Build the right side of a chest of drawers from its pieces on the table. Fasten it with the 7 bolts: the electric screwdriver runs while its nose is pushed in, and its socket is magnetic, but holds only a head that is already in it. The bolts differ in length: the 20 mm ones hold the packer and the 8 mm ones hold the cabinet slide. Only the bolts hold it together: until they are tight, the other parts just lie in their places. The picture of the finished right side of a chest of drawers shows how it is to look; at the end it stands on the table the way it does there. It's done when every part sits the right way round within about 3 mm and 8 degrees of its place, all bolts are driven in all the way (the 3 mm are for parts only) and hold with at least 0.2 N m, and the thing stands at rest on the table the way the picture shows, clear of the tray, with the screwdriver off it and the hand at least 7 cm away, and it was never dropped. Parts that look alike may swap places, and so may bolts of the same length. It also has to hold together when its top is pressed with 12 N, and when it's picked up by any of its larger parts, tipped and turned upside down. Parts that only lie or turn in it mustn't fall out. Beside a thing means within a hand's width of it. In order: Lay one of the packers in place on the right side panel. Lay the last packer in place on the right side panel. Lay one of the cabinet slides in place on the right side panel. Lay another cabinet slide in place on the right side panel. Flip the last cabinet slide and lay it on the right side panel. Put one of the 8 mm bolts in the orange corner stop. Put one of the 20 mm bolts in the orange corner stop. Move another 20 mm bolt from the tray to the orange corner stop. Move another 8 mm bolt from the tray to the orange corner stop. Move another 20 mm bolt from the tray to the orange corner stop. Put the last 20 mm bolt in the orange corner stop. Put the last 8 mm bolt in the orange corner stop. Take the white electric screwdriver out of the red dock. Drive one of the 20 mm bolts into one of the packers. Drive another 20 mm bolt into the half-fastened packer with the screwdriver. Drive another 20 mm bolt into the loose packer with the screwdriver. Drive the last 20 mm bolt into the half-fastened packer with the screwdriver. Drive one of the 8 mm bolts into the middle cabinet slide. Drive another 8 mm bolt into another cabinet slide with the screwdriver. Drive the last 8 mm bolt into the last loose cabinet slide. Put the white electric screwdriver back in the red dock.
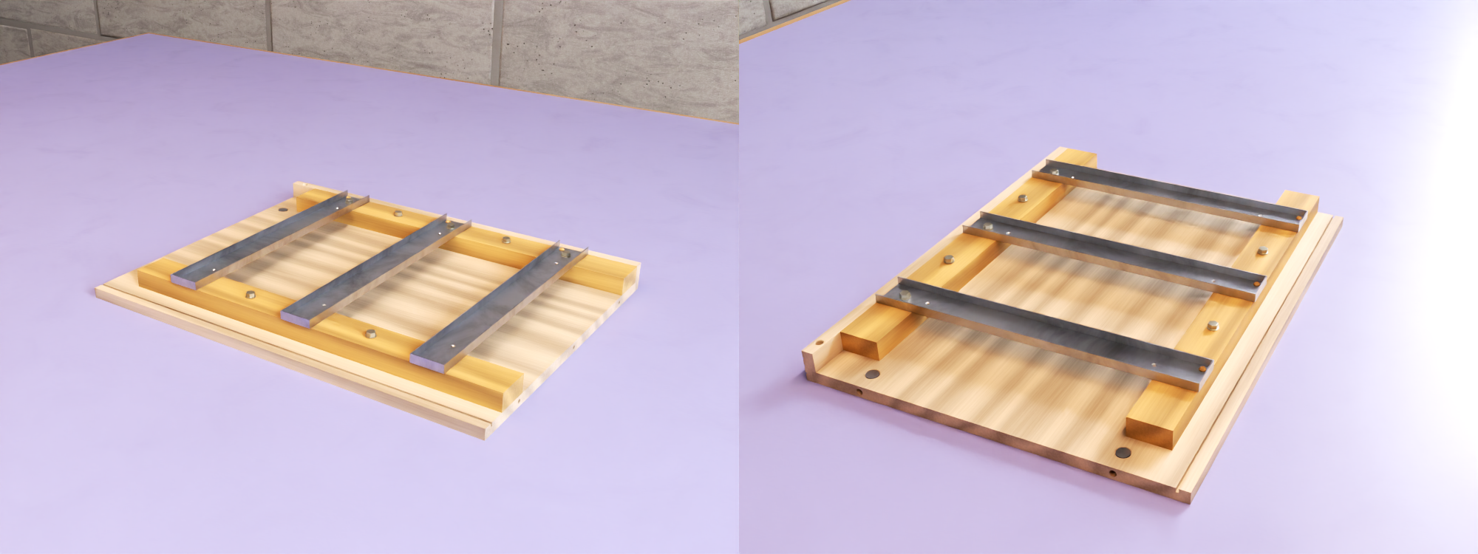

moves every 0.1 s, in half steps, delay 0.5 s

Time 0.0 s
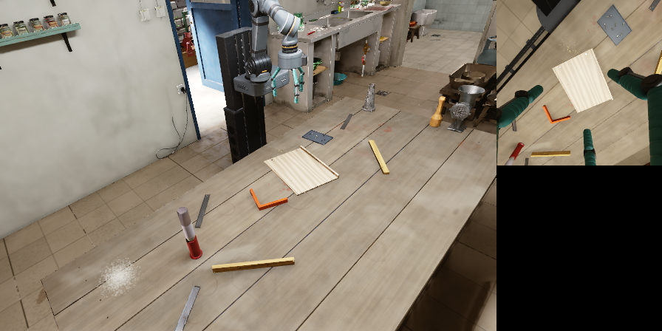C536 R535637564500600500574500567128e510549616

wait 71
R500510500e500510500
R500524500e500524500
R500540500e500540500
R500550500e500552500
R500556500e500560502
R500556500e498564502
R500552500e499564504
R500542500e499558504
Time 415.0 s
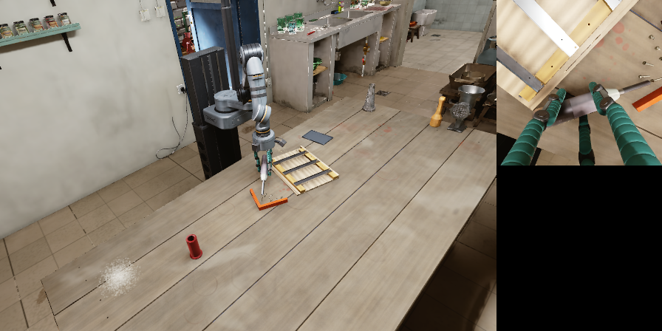C536 R501714535501600501538501407052e495587560

R500502500
R500506500
R500506500
R498506500
R498506500
R500506502
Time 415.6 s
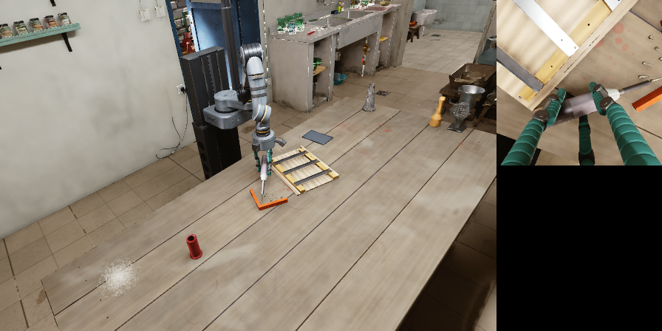C536 R501714535501600500538500407052e495587560

R500496500502500500500
hold
hold
hold
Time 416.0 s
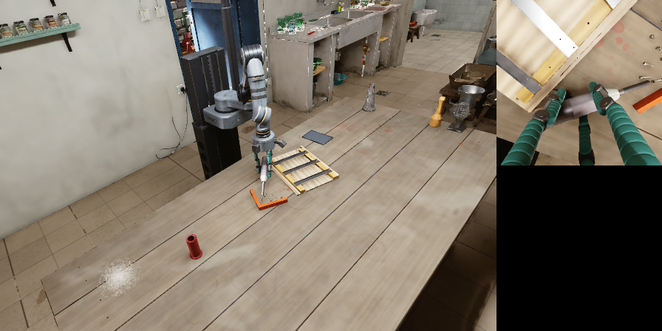C536 R501716535500600499538499408052e496588560

R500498502502500502500
hold
hold
hold
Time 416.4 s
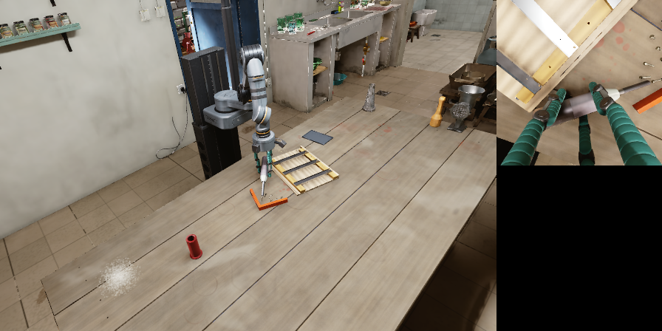C536 R500716535501600499538499408052e495588560

hold
R500498502
R500496502502500500500
R498494498
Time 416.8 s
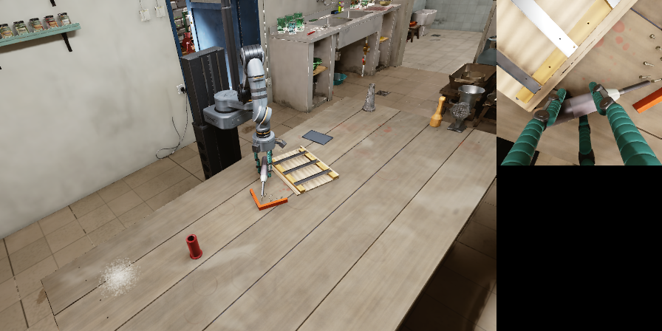C536 R501715535500600500538500407052e496588560

R497492495502498500500
R496492491
R497494488
R498496484
R498496480
R497496476
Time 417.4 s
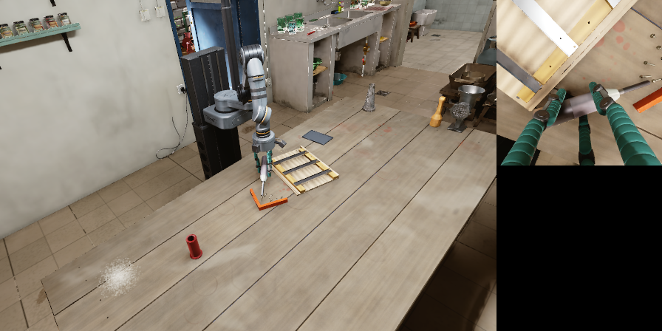C536 R500715534500600501539501408052e495588559

R496498474
R496498472
R497498476
R498498484
